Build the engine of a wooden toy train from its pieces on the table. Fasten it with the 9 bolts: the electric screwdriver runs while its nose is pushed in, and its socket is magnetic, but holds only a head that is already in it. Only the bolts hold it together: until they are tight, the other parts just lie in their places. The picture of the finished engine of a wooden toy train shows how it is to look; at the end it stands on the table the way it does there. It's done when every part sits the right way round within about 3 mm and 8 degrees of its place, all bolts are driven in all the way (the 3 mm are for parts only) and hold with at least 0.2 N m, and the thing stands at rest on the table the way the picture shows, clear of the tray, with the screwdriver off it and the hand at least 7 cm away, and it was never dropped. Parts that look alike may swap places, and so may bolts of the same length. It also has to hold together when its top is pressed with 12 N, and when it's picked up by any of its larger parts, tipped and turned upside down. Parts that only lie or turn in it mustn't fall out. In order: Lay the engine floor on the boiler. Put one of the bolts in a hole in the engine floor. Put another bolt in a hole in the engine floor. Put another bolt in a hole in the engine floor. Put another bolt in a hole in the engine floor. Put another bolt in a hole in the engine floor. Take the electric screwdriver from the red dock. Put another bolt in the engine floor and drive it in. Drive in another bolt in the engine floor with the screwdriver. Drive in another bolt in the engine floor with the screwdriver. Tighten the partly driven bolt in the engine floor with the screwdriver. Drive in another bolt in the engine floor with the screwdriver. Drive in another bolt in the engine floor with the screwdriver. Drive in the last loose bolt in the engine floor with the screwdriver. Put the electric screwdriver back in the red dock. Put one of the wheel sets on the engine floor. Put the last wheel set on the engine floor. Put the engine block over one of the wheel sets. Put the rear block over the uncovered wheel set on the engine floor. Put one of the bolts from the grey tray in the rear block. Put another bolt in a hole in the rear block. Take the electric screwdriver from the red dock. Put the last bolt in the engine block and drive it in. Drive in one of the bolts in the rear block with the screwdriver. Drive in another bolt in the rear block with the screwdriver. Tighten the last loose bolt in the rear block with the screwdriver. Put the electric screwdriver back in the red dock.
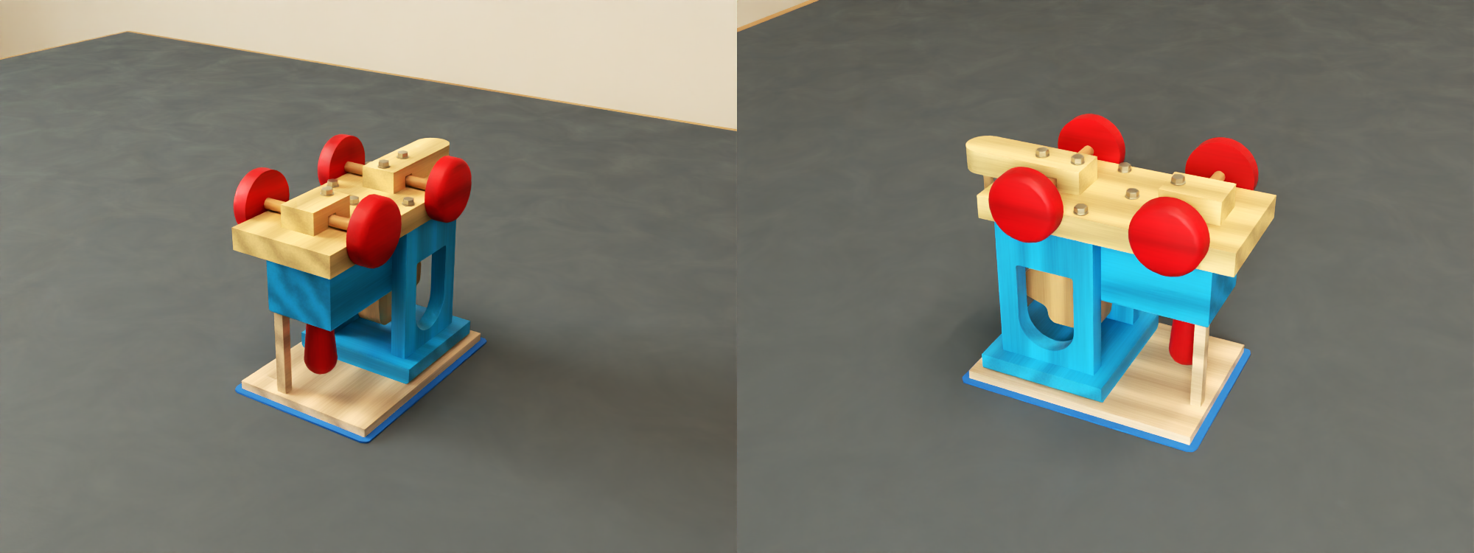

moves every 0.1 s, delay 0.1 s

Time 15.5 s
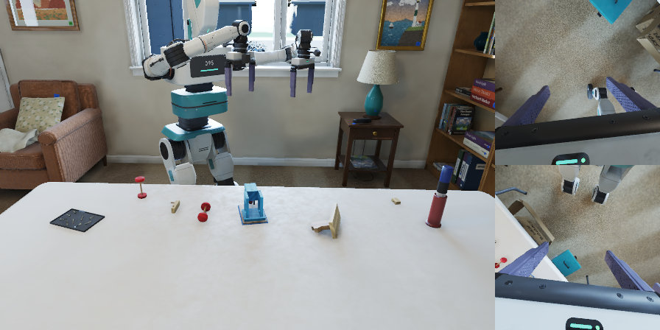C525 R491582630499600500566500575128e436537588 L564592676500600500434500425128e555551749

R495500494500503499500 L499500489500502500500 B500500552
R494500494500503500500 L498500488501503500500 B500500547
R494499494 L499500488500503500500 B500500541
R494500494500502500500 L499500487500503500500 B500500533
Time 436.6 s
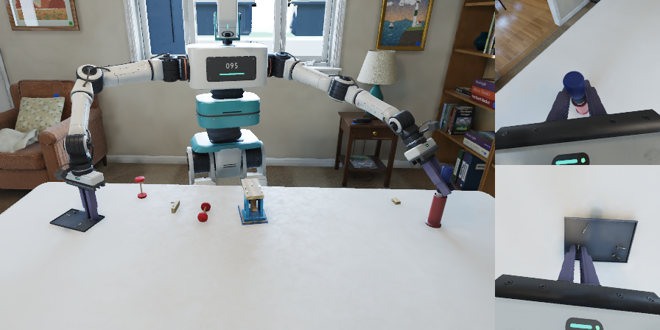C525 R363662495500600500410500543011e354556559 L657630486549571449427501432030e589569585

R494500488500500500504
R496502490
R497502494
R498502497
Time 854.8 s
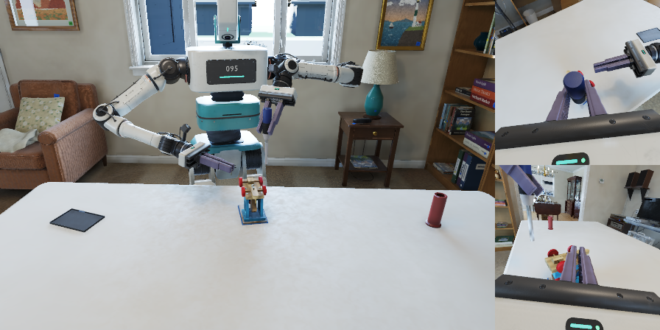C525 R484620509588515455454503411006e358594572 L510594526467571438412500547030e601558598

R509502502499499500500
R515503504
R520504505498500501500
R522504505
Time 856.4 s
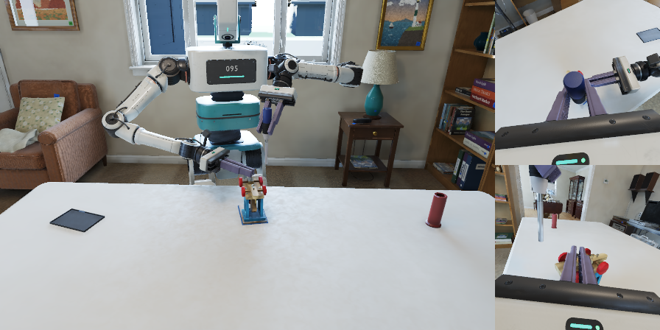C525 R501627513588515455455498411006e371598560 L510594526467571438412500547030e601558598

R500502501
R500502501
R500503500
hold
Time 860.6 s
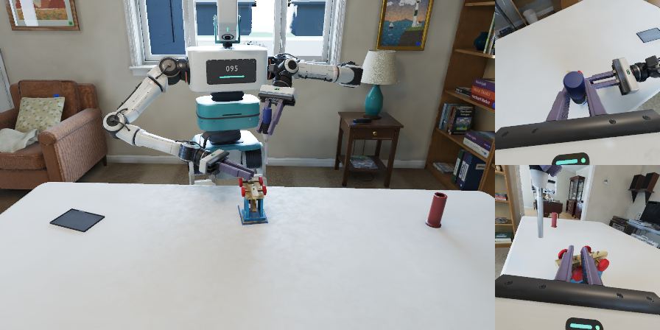C525 R501629513588514455455498411018e371599561 L510594526467571438412500547030e601558598

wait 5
R500500500500500500503
hold
hold
hold
R500500500500500500503
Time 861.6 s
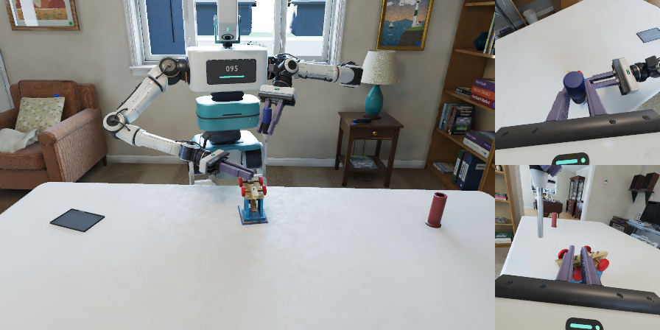C525 R501629513588514455455498411018e371599561 L510594526467571438412500547030e601558598

R500500500500500500497
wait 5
R500500500500500500503
hold
hold
hold
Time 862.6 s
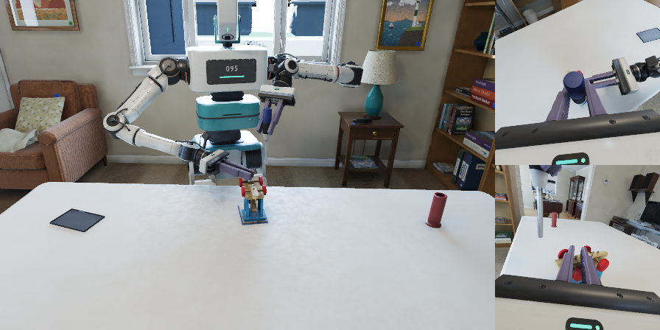C525 R501629513588514455455498411015e371599561 L510594526467571438412500547030e601558598

R500500500500500500497
hold
hold
hold
hold
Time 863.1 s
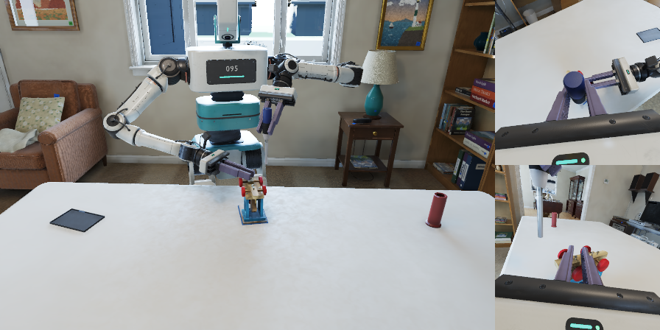C525 R501629513588514455455498411015e371599561 L510594526467571438412500547030e601558598

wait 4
R500500500500500500503
hold
hold
hold
R500500501500500500497
hold
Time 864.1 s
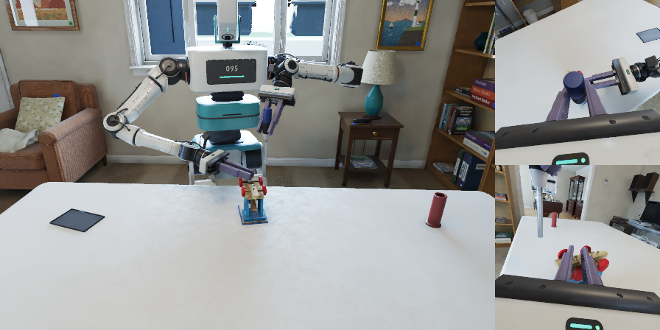C525 R501629513588514455455498411018e371599561 L510594526467571438412500547030e601558598

hold
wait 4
R500500500500500500503
hold
hold
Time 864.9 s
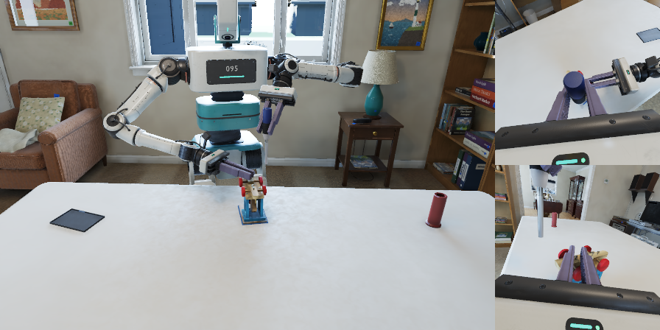C525 R501629513588515455455498411015e371599561 L510594526467571438412500547030e601558598

hold
R500499500500500500497
hold
hold
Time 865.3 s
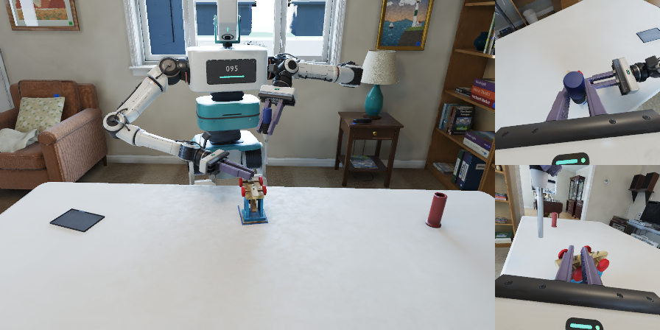C525 R501629513588515455455498411017e371599561 L510594526467571438412500547030e601558598

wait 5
R500500500500500500503
hold
hold
hold
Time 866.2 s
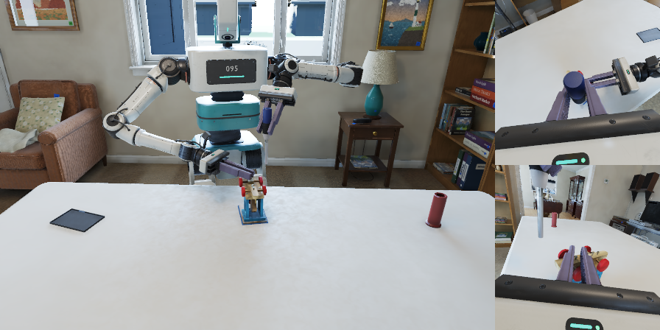C525 R501629513588515455455498411016e371599561 L510594526467571438412500547030e601558598

R500500500500500500497
hold
hold
hold
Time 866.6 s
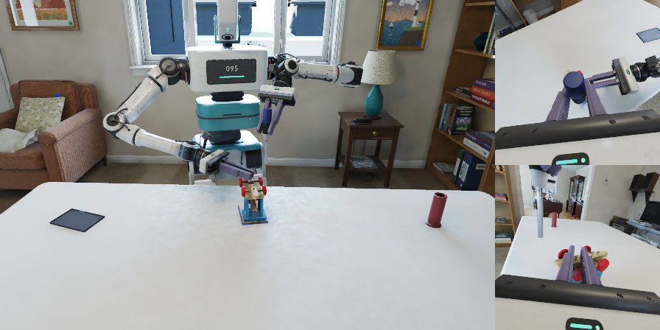C525 R501629513588515455455498411014e371599561 L510594526467571438412500547030e601558598

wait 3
R500500500500500500503
hold
hold
R500500500500500500497
hold
hold
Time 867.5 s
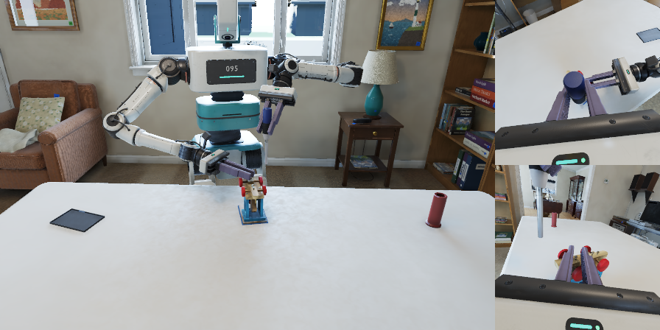C525 R501629513588515455455498411017e371599561 L510594526467571438412500547030e601558598

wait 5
R500500500500500500503
hold
hold
hold
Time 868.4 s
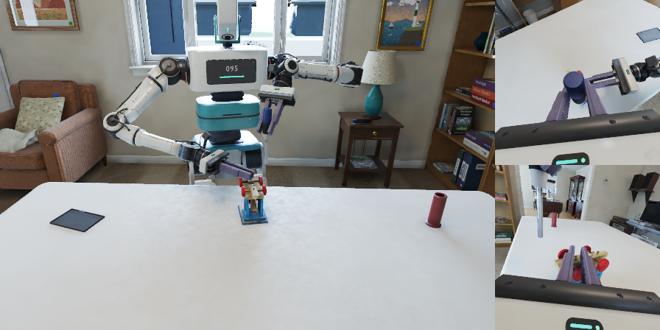C525 R501629513588515455455498411017e371599561 L510594526467571438412500547030e601558598

R500500501500500500497
hold
R500500500
hold
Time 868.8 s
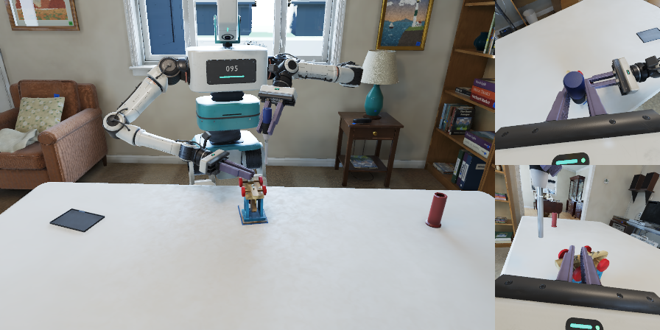C525 R501629513588515455455498411014e371599561 L510594526467571438412500547030e601558598

hold
hold
hold
R500500500500500500503
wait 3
R500500500500500500497
hold
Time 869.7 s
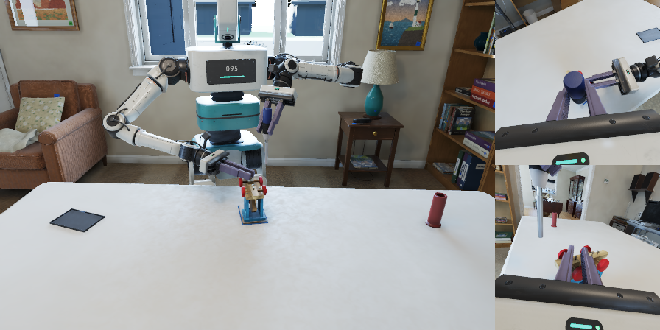C525 R501629513588515455455498411017e371599561 L510594526467571438412500547030e601558598

hold
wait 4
R500499501500500500503
hold
R500500500
